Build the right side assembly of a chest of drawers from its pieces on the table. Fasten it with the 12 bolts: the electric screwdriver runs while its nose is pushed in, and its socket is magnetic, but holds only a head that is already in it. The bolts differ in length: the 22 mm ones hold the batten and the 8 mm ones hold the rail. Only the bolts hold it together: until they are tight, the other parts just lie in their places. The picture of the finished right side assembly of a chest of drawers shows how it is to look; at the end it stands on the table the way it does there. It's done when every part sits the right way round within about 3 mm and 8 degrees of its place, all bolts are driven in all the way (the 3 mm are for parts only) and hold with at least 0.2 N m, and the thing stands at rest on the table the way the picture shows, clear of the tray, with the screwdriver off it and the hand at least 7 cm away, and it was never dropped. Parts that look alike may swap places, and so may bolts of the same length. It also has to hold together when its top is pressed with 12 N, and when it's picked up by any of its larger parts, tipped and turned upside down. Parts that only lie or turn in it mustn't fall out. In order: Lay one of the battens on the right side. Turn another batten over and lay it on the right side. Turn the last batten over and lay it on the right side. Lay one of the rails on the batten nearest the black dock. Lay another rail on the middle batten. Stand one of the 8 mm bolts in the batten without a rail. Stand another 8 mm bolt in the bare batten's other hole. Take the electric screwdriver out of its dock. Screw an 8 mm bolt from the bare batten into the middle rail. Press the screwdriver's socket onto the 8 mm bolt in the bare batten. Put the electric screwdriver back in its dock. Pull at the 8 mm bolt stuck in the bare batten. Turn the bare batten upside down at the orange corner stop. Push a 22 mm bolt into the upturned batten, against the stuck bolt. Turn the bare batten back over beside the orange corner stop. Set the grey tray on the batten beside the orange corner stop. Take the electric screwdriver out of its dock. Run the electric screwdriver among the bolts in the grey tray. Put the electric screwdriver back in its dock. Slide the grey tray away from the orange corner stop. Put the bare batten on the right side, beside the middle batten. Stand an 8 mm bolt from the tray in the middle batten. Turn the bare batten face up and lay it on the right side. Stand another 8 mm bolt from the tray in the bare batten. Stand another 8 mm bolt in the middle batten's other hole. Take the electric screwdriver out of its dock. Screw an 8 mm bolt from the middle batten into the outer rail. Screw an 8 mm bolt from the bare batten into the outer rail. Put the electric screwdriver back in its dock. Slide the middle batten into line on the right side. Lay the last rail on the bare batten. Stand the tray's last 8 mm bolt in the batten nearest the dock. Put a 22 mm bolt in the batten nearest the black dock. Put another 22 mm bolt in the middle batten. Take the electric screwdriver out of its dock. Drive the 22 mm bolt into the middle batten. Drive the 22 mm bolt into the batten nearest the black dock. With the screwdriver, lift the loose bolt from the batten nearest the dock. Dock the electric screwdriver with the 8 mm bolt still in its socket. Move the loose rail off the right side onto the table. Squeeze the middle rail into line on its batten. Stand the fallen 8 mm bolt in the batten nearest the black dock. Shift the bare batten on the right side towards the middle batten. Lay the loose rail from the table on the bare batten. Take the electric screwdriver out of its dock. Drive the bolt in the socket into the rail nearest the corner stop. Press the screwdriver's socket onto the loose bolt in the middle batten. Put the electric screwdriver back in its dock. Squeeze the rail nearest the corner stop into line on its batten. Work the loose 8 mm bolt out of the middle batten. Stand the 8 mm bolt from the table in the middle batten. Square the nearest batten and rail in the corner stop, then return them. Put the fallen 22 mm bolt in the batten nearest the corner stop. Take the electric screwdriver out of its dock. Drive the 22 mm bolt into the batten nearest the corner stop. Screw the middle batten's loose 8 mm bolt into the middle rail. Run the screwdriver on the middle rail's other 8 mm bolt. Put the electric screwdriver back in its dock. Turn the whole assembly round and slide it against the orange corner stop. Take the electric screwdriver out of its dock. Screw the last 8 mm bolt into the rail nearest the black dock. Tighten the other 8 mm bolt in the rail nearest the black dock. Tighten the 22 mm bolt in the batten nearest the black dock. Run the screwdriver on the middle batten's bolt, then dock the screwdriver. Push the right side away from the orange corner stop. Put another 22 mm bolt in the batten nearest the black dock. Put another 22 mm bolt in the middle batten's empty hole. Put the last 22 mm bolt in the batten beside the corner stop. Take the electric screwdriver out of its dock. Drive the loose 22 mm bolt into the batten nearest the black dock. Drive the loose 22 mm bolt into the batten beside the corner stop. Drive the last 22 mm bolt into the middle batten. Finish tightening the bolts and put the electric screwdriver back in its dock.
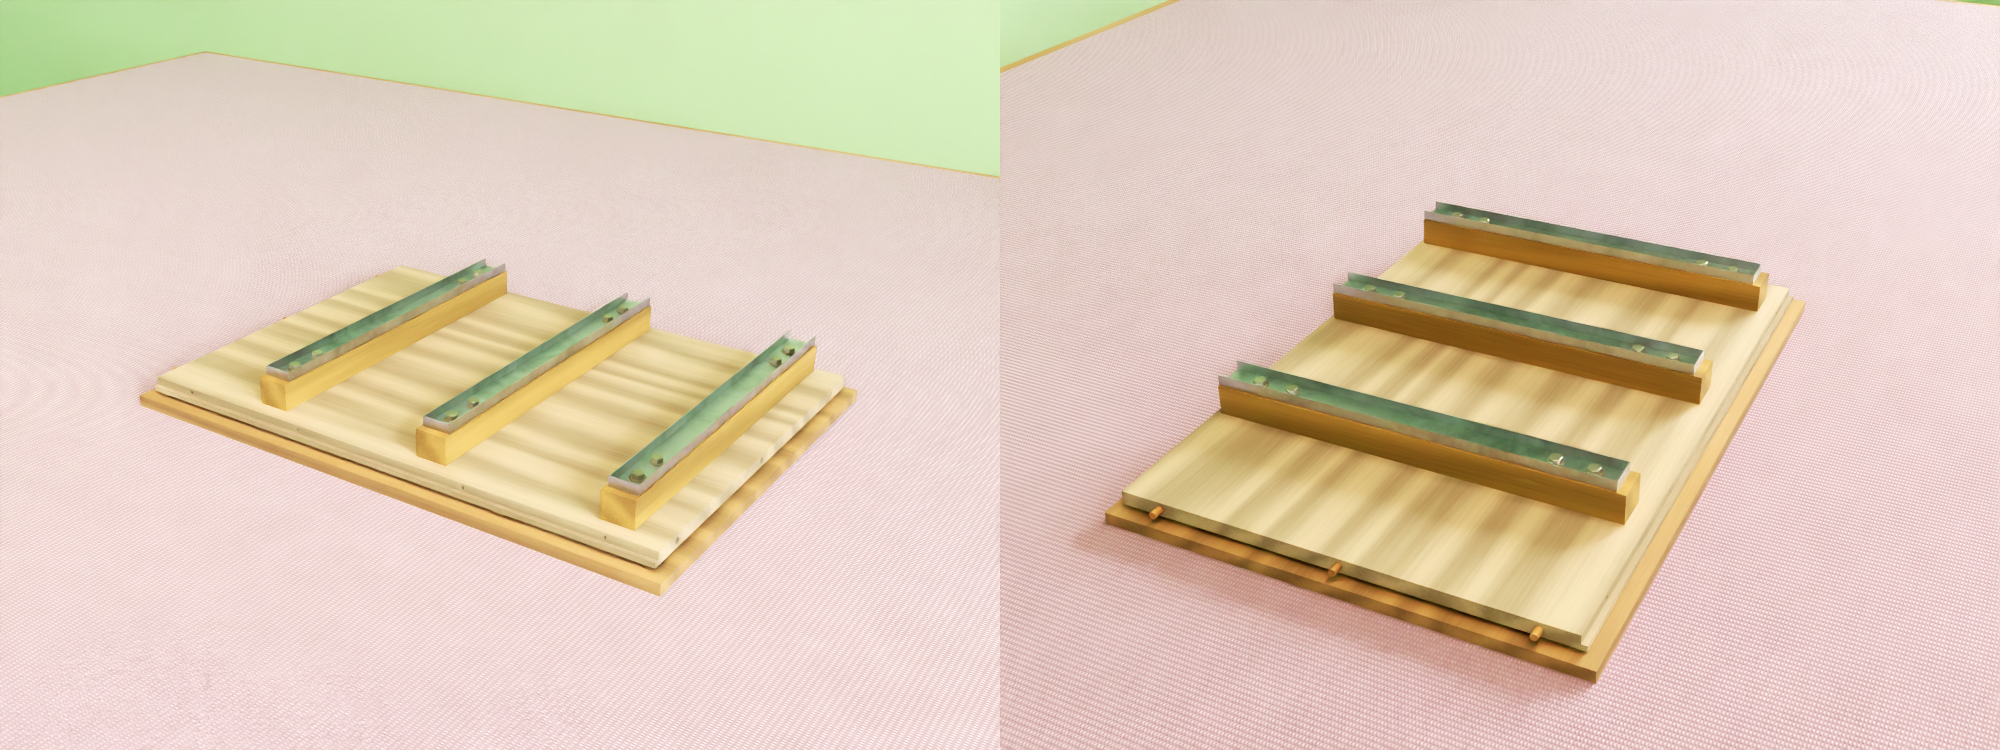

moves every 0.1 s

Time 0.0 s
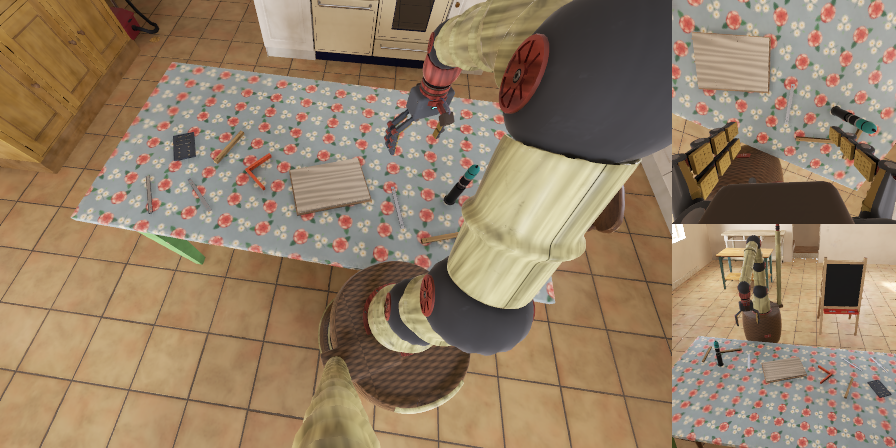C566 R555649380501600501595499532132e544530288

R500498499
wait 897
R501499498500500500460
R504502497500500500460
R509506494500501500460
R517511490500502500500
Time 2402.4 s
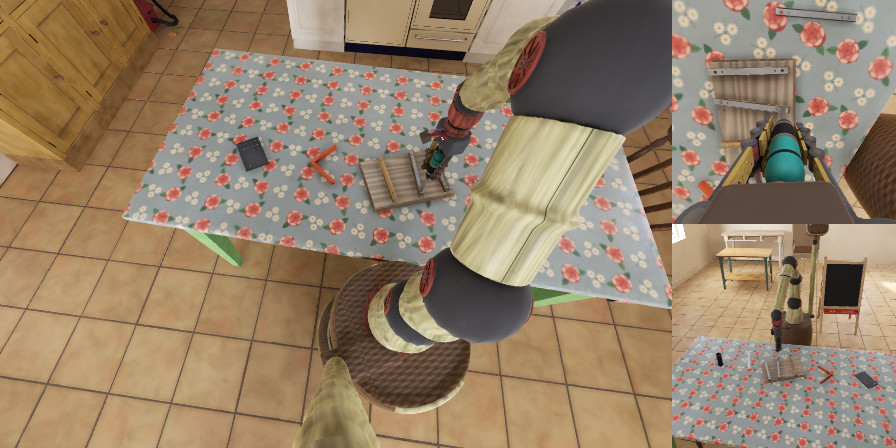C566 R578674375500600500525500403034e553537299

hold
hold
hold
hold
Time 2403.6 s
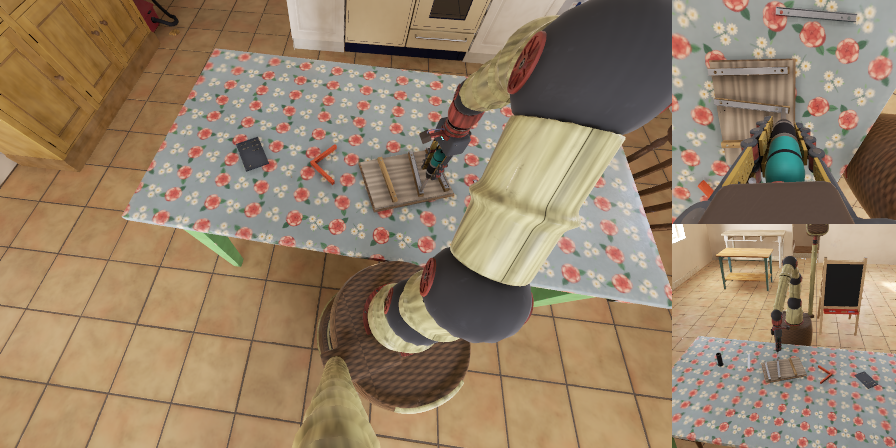C566 R578674375500600500525500403034e553537299

hold
hold
hold
hold
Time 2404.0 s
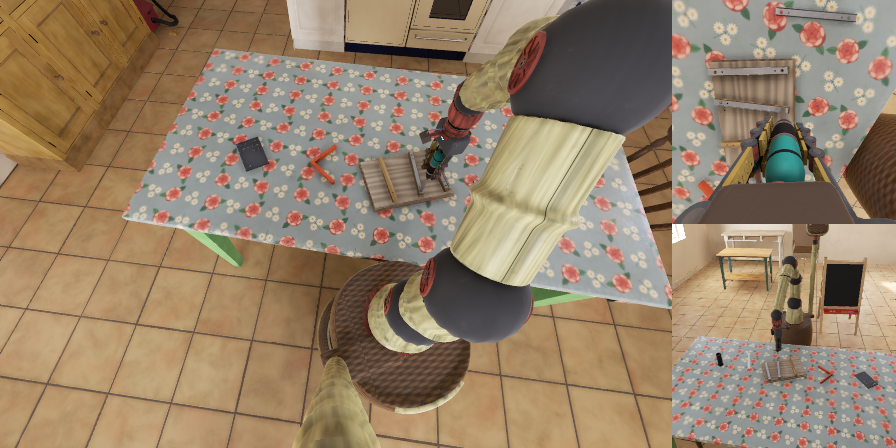C566 R578674375500600500525500403034e553537299

hold
hold
hold
hold
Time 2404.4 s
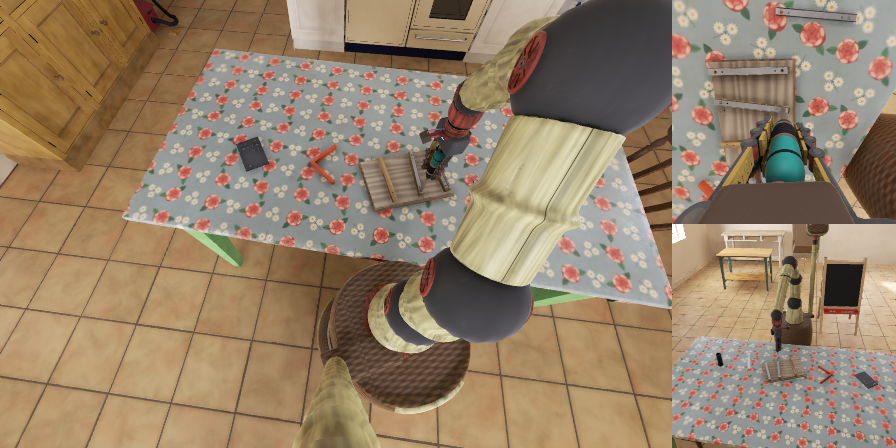C566 R578674375500600500525500403034e553537299

R499497499
R499496499
R499494499
R499493499
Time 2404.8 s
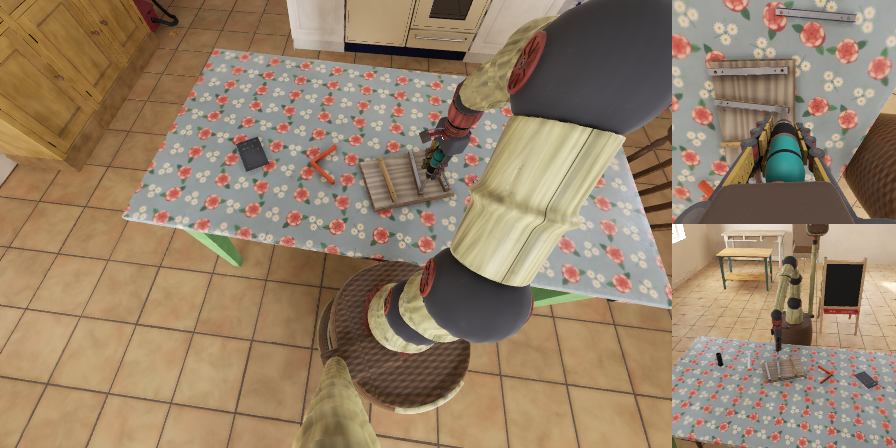C566 R578674375500600500525500403034e553537299

R499492499
R499493499
R500493499
R501493499
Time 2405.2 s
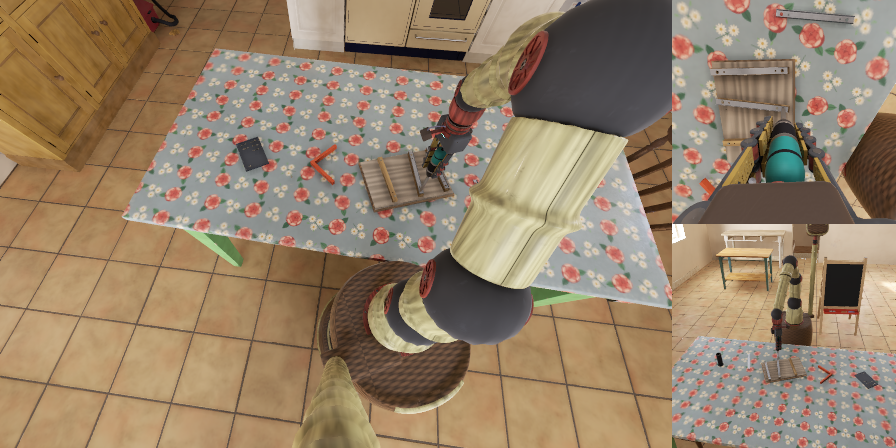C566 R578672375500600500525500403034e552536298

R505492501
R511492504
R519492507
R527492510
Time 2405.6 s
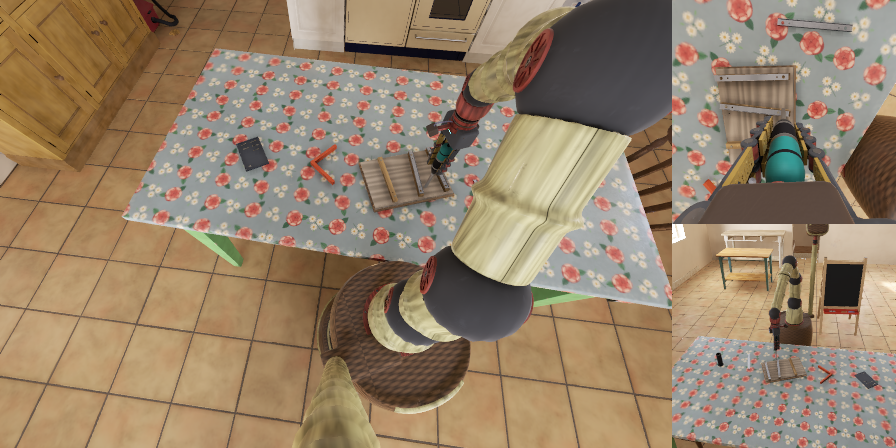C566 R583669377500600500525500403034e554536299

R532494512
R535497513
R532500511
R526501509
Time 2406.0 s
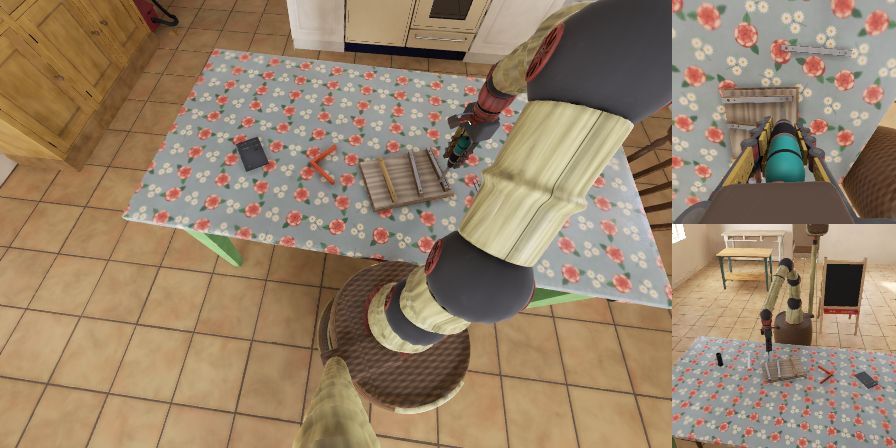C566 R596669382500600500525500403034e560540305

R517501505
R510501503
R504501501
R501500500
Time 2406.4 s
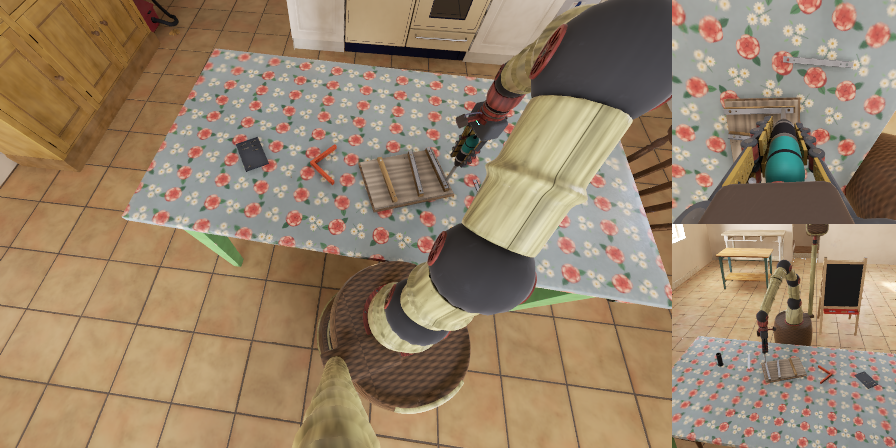C566 R602671384500600500525500403034e563541308

hold
hold
hold
hold
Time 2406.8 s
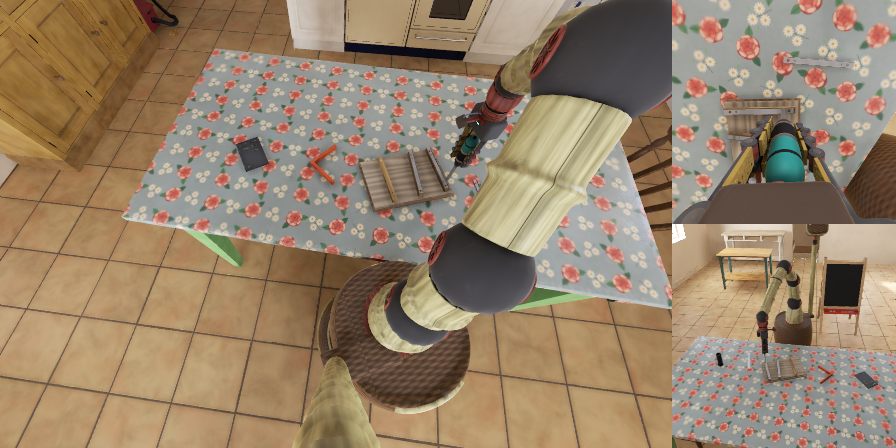C566 R602671384500600500525500403034e563542308

hold
hold
hold
hold
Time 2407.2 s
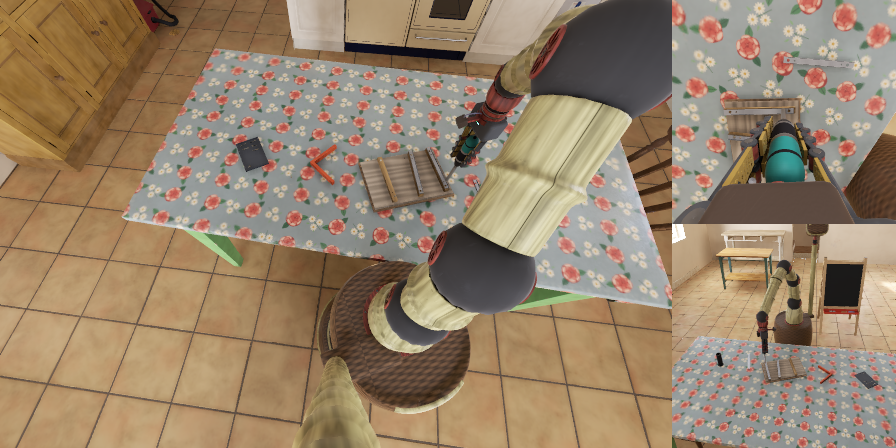C566 R602671384500600500525500403034e563542308

hold
hold
hold
hold
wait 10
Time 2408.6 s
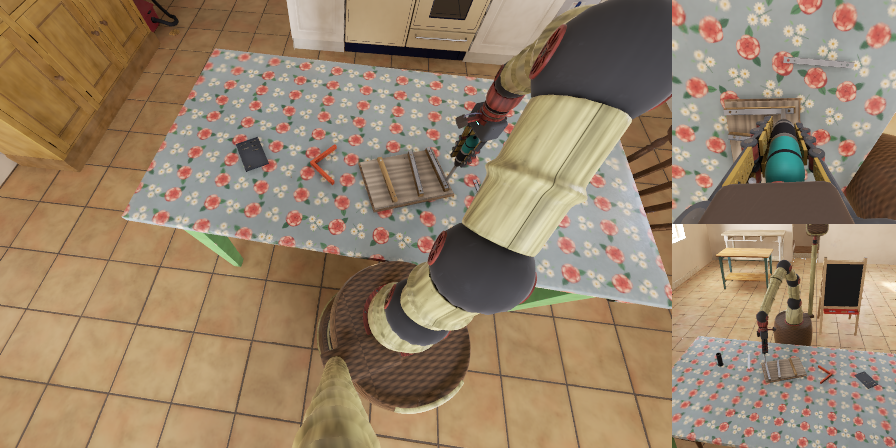C566 R602671384500600500525500403034e563542308

hold
hold
hold
hold
hold
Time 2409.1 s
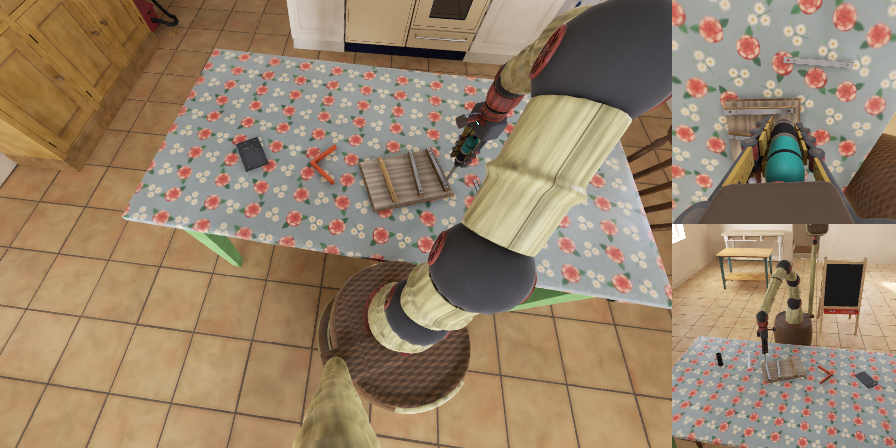C566 R602671384500600500525500403034e563542308

hold
hold
hold
hold
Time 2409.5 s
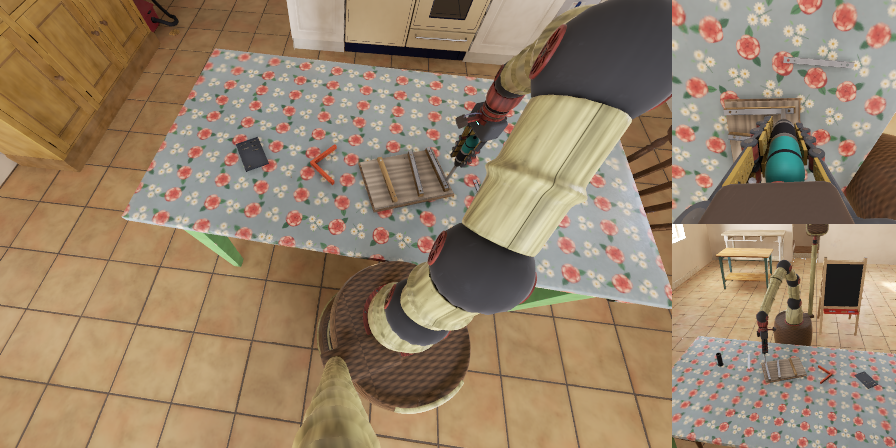C566 R602671384500600500525500403034e563542308

hold
hold
hold
hold
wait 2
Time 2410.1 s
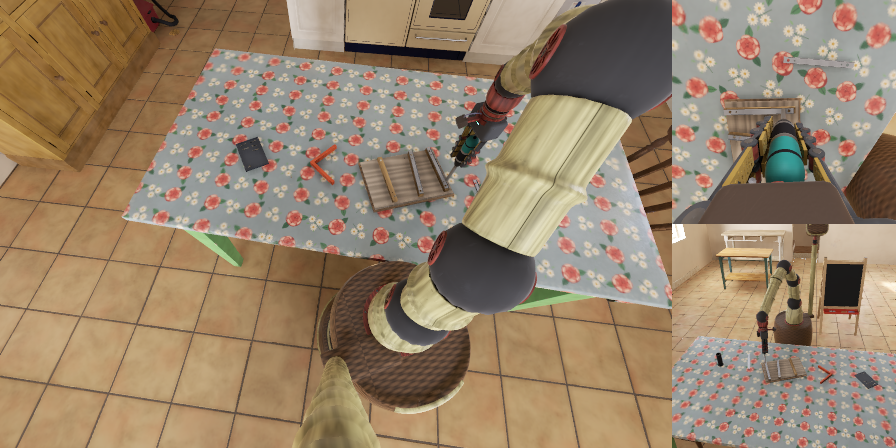C566 R602671384500600500525500403034e563542308

hold
hold
hold
hold
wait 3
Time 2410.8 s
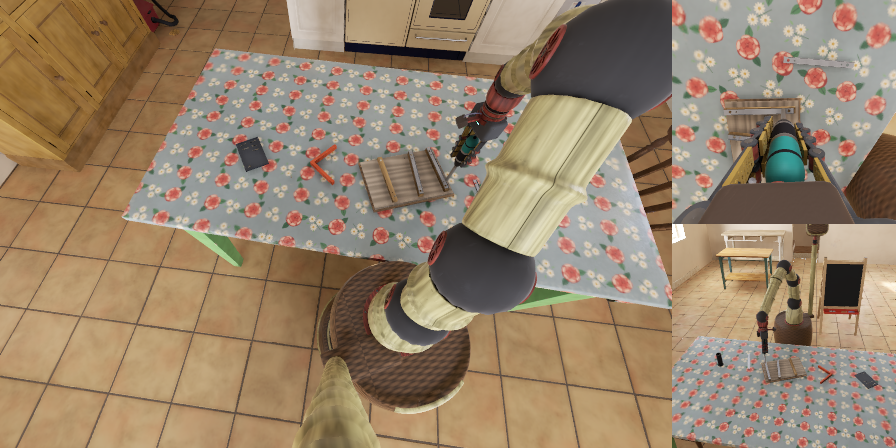C566 R602671384500600500525500403034e563542308

hold
hold
hold
hold
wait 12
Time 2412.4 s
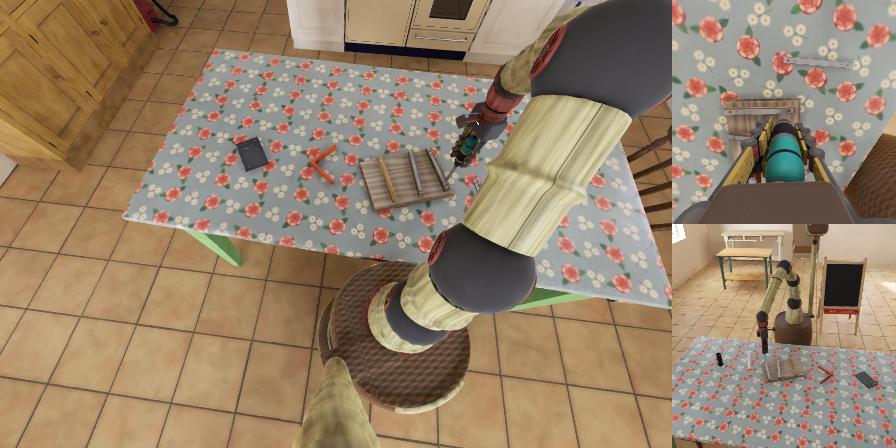C566 R602671384500600500525500403034e563542308

hold
hold
hold
hold
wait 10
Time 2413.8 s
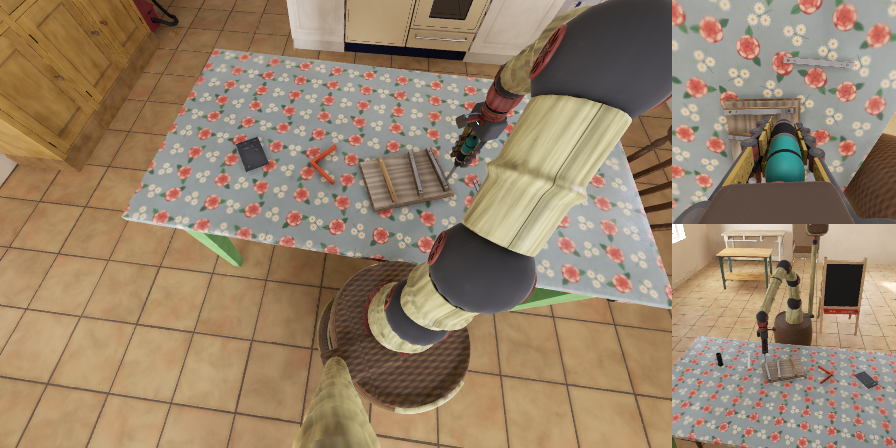C566 R602671384500600500525500403034e563542308

hold
hold
hold
hold
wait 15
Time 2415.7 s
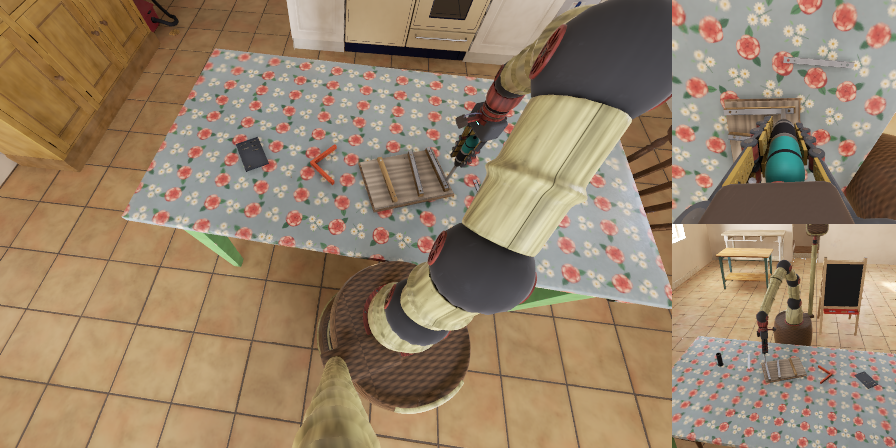C566 R602671384500600500525500403034e563542308

hold
hold
hold
hold
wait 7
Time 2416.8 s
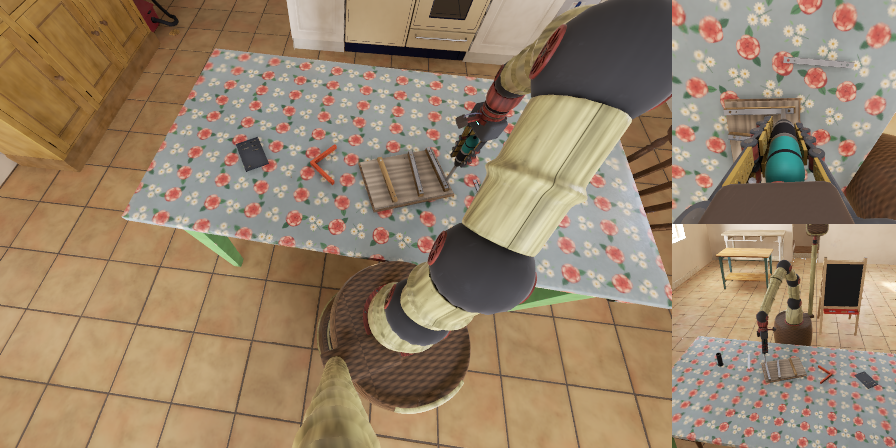C566 R602671384500600500525500403034e563542308

hold
hold
hold
hold
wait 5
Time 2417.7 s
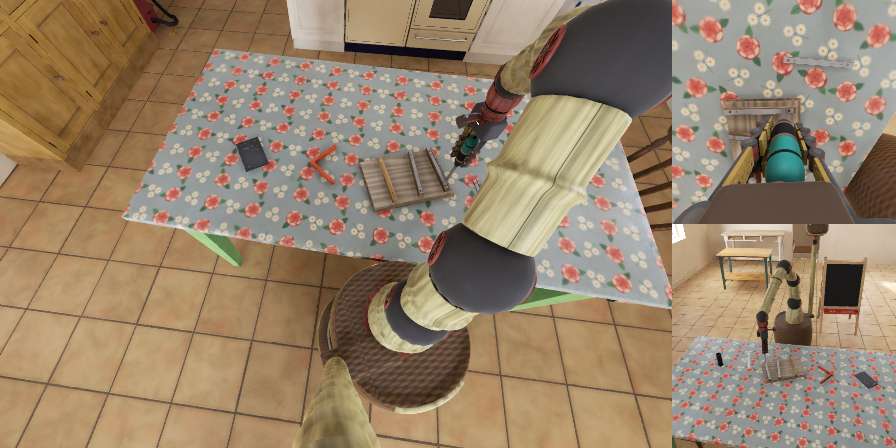C566 R602671384500600500525500403034e563542308

hold
hold
hold
hold
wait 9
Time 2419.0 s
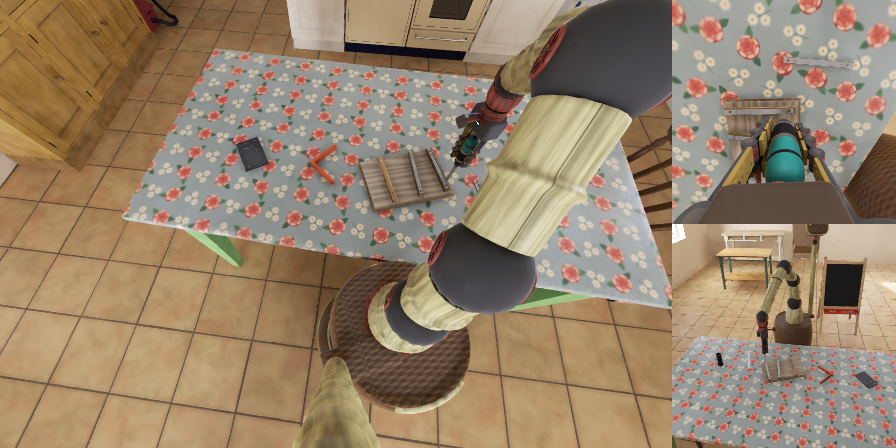C566 R602671384500600500525500403034e563542308

hold
hold
hold
hold
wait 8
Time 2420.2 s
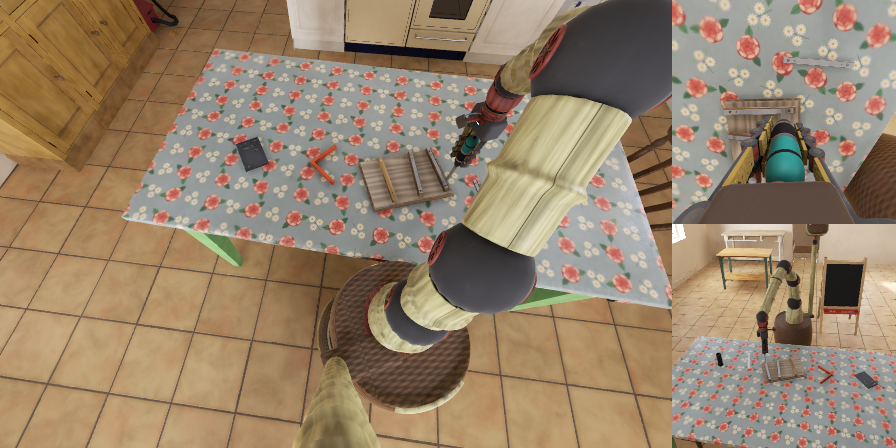C566 R602671384500600500525500403034e563542308

hold
hold
hold
hold
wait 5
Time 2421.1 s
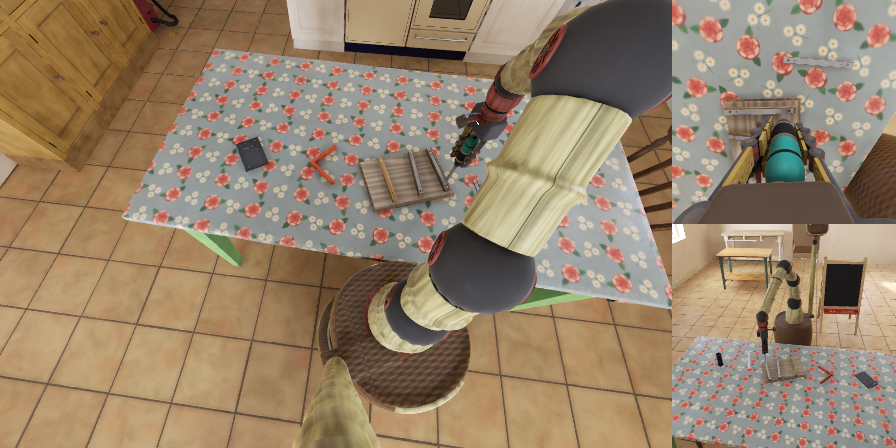C566 R602671384500600500525500403034e563542308

hold
hold
hold
hold
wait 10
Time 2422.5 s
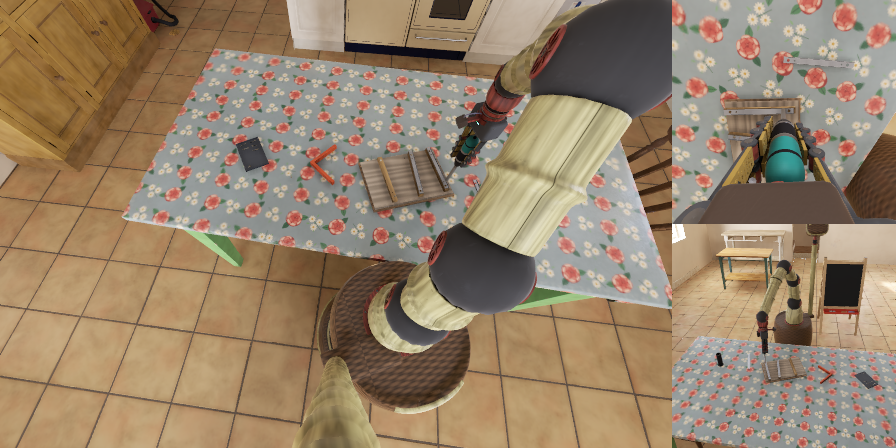C566 R602671384500600500525500403034e563542308

hold
hold
hold
hold
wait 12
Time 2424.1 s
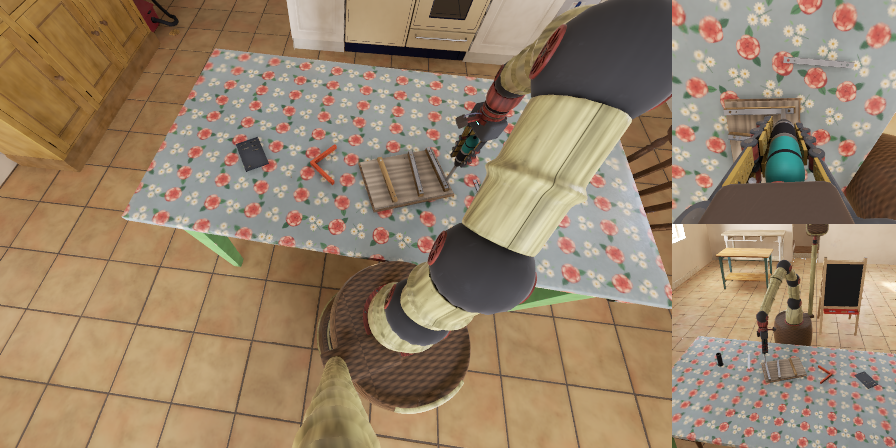C566 R602671384500600500525500403034e563542308

hold
hold
hold
hold
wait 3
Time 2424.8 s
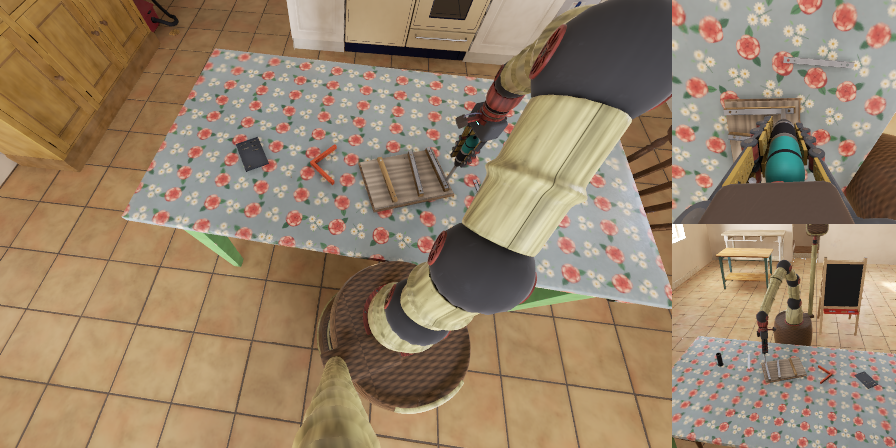C566 R602671384500600500525500403034e563542308

hold
hold
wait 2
R499498499
R498498499
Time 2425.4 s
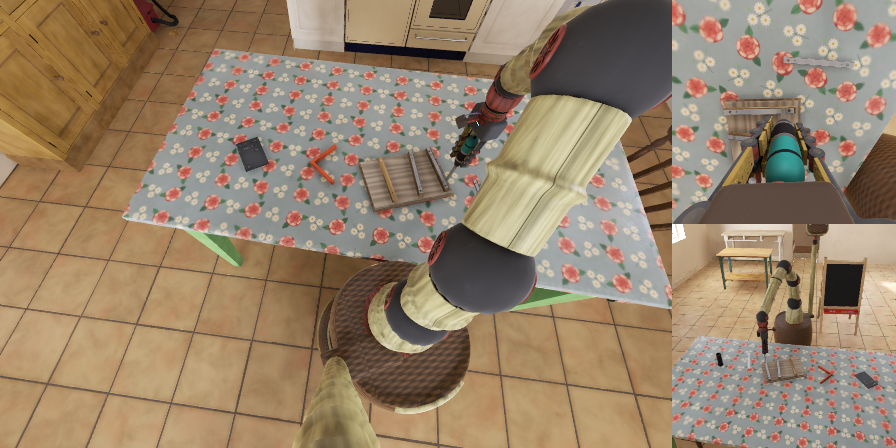C566 R602671385500600500525500403034e563542308

R497498498
R496499498
R496499498
R497500499
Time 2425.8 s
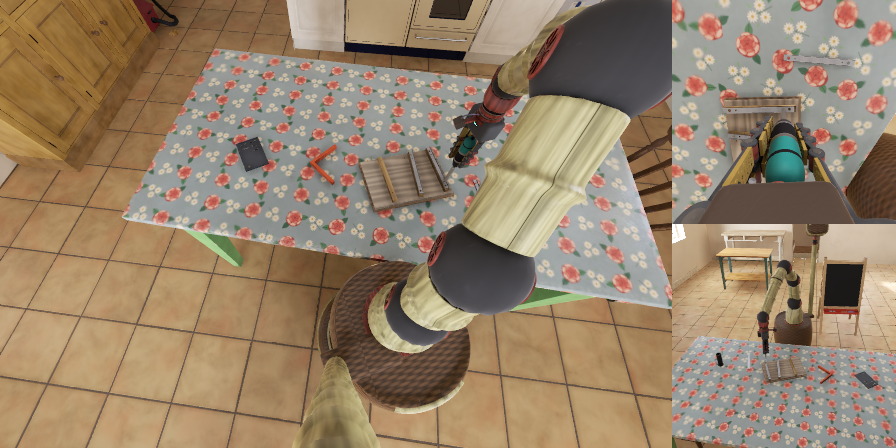C566 R601672384501600500525500403034e563541308

R499500499
R500501499
R500500499
R499501498
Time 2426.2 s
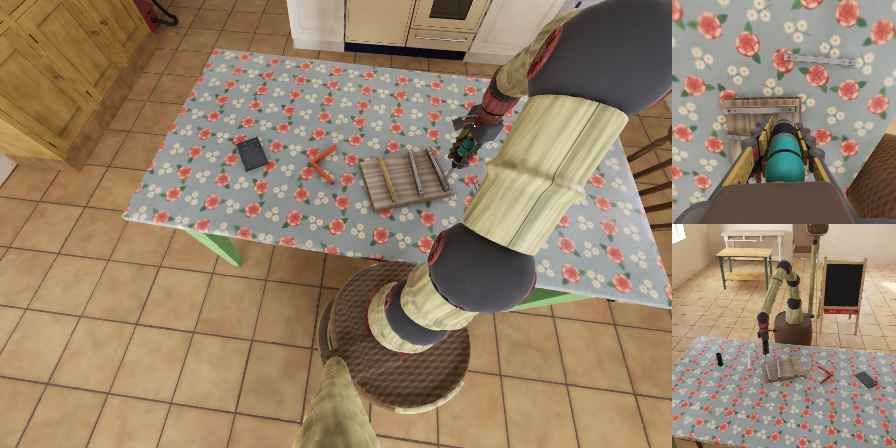C566 R601673385500600500525500403034e563542309

R499500498
R499497499
hold
R500497499
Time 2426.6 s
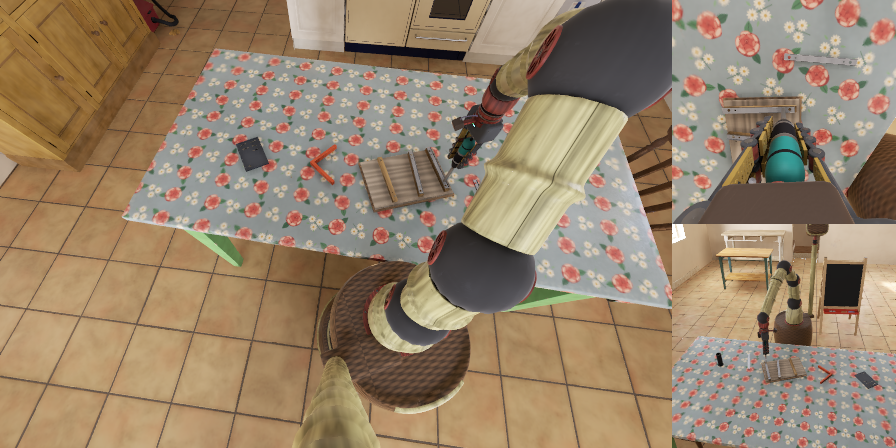C566 R601673385500600500525500403034e563542309

hold
hold
hold
hold
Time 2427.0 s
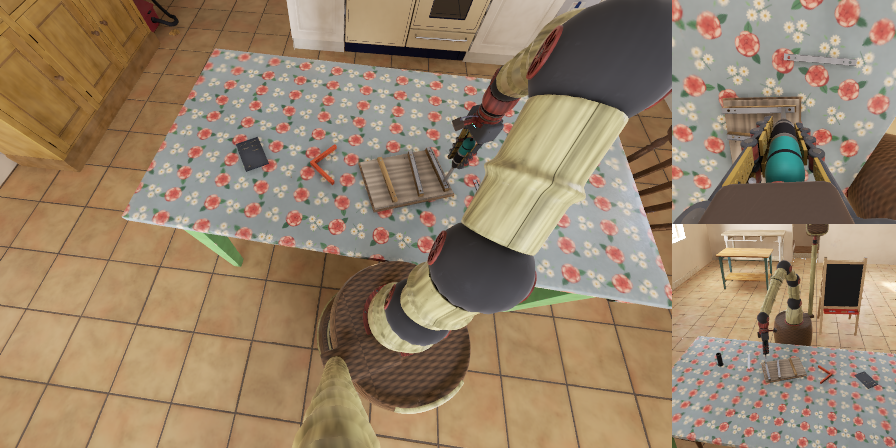C566 R601673384500600500525500403034e563542309

hold
hold
hold
hold
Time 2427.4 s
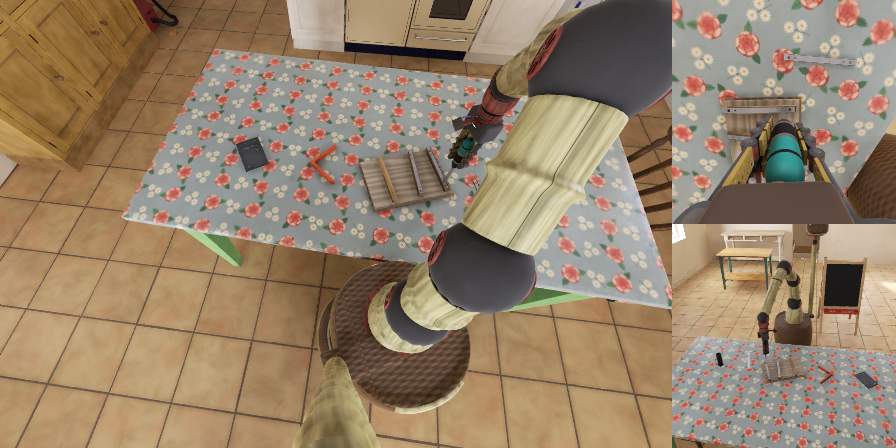C566 R601673384500600500525500403034e563542309

hold
hold
hold
hold
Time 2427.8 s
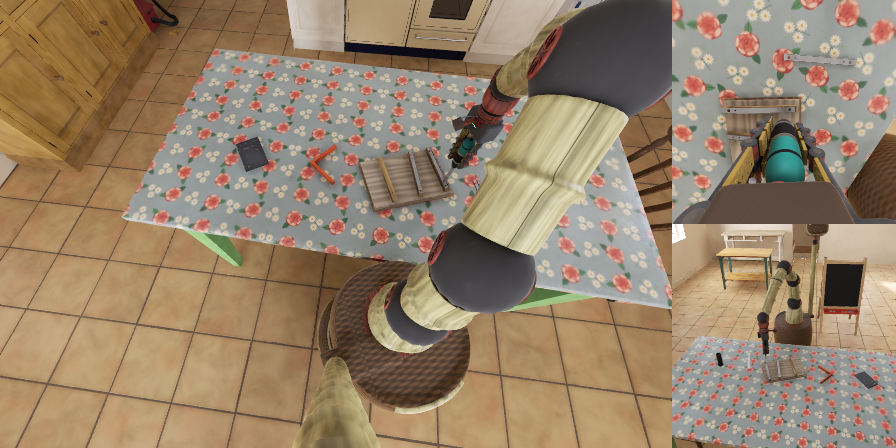C566 R601673384500600500525500403034e563542309

hold
hold
hold
hold
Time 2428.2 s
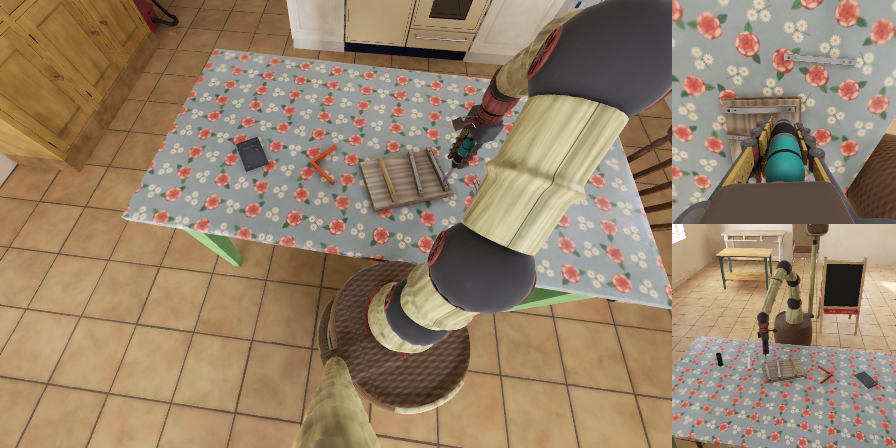C566 R601673384500600500525500403034e563542309

hold
hold
hold
hold
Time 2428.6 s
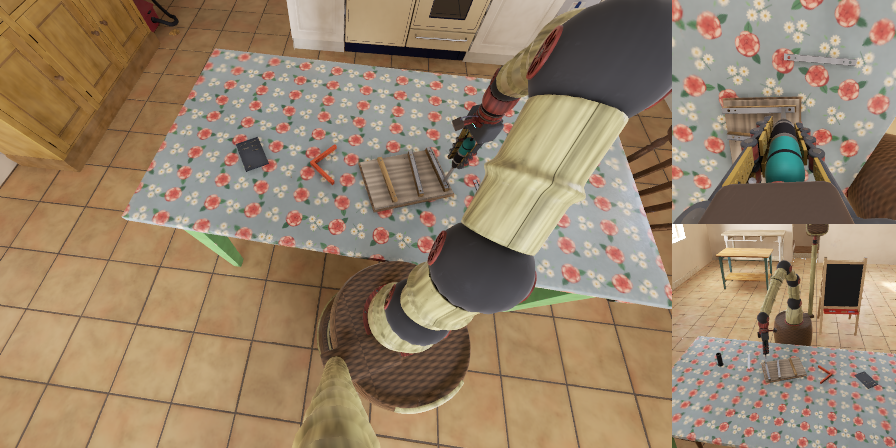C566 R601673384500600500525500403034e563542309

hold
hold
hold
hold
